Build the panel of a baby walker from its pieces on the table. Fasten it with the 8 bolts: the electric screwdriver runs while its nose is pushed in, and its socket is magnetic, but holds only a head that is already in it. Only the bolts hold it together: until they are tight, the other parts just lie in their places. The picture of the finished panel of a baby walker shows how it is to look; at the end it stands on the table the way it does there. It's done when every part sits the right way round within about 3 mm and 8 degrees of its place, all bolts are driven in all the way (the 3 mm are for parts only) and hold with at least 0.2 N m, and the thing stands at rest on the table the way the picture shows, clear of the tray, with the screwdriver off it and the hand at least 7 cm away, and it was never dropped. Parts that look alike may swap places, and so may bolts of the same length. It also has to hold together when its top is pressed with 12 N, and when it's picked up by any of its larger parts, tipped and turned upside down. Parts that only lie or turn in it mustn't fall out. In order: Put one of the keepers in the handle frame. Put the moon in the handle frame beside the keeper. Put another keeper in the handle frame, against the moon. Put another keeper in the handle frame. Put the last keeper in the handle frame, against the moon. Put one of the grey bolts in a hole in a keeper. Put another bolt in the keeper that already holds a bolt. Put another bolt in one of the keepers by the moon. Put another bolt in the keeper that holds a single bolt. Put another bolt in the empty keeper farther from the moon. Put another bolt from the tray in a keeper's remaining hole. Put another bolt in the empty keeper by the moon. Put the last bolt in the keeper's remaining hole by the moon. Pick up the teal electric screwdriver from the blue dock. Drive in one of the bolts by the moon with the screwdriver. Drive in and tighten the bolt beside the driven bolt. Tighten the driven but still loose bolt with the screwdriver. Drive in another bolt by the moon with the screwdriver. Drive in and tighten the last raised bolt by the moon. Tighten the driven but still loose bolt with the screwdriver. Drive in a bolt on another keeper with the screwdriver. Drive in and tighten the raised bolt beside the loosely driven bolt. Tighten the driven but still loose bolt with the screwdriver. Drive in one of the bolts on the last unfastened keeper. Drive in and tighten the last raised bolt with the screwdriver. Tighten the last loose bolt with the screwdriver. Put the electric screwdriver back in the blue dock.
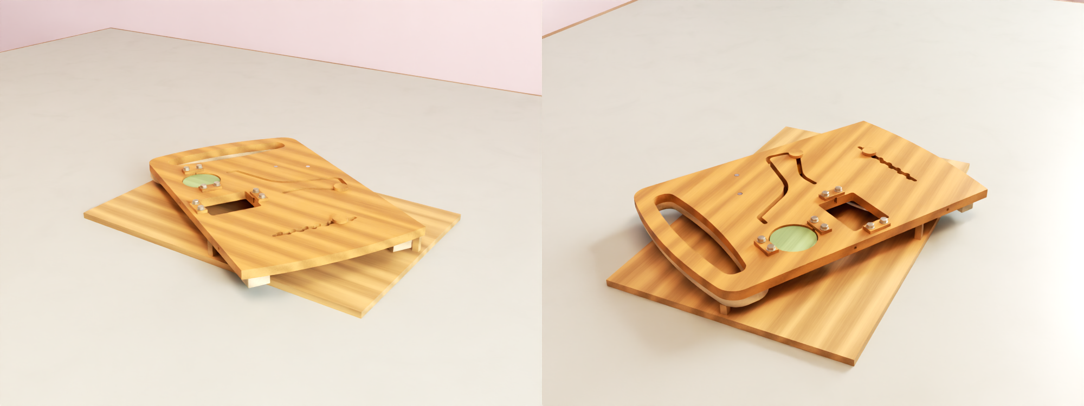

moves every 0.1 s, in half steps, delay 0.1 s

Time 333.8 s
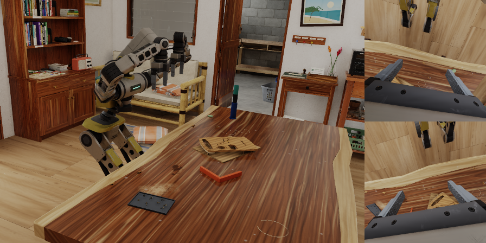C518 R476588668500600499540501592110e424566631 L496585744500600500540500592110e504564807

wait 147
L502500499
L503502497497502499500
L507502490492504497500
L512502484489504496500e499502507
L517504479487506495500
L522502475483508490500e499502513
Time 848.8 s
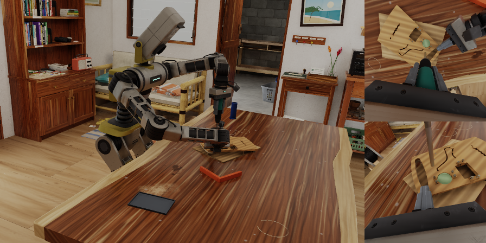C518 R546652631489558581599500513000e482609571 L551612646501600499425500434032e551558718

hold
hold
hold
hold
hold
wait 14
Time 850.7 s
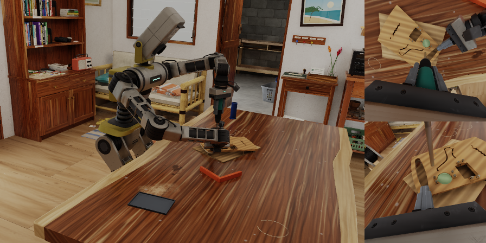C518 R546652631489558581599500513000e482609571 L551612646501600499425500434032e551558718

hold
hold
hold
hold
hold
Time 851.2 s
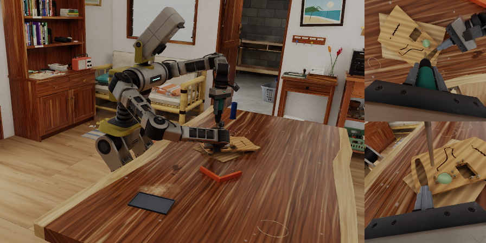C518 R546652631489558581599500513000e482609571 L551612646501600499425500434032e551558718

hold
hold
hold
hold
hold
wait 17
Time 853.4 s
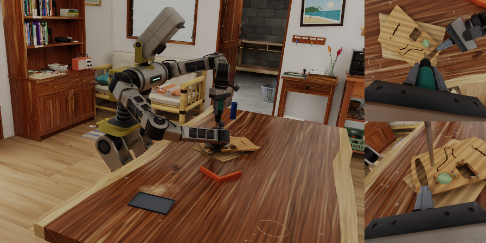C518 R546652631489558581599500513000e482609571 L551612646501600499425500434032e551558718

hold
hold
hold
hold
hold
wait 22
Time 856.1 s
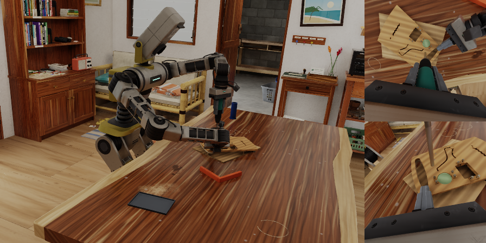C518 R546652631489558581599500513000e482609571 L551612646501600499425500434032e551558718

hold
hold
hold
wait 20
L499500498
L498502495
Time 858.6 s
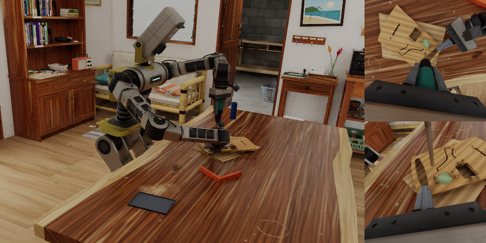C518 R546652631489558581599500513000e482609571 L551612646501600499425500434032e551558718

L495504489
L492508486
L489510485
L492510486
L495506489
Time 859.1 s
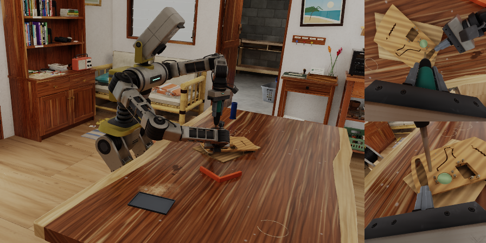C518 R546652631489558581599500513000e482609571 L549614643501600499425500434032e551559716

hold
hold
hold
hold
hold
hold
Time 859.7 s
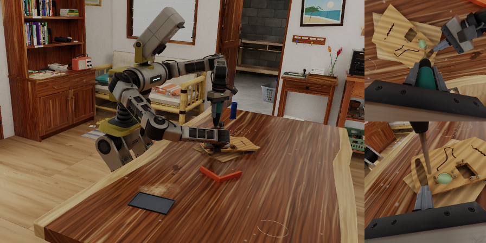C518 R546652631489558581599500513000e482609571 L549615642501600499425500434032e551559714

hold
hold
hold
hold
hold
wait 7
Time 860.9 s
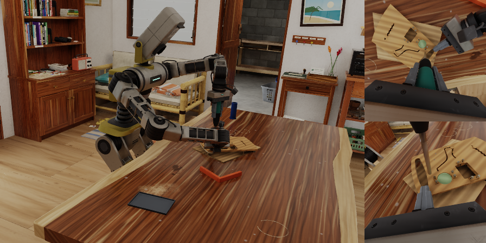C518 R546652631489558581599500513000e482609571 L549615642501600499425500434032e551559714

hold
L502498499
L505496498
L510498493
L513500490
L511502491
L508504494
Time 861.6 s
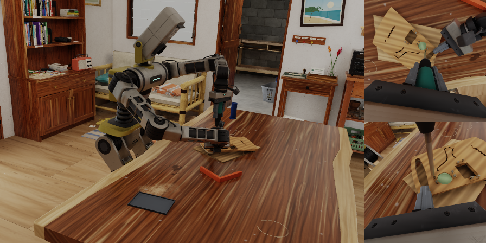C518 R546652631489558581599500513000e482609571 L551615640501600499425500434032e551559713

L505506498
L502506499
L500504500
L499504503
L498504501
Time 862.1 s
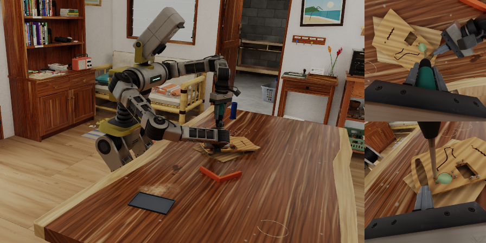C518 R546652631489558581599500513000e482609571 L552616640501600499425500434032e551560712

L496504502
L494506501
L493508499
L494510496
L495512498
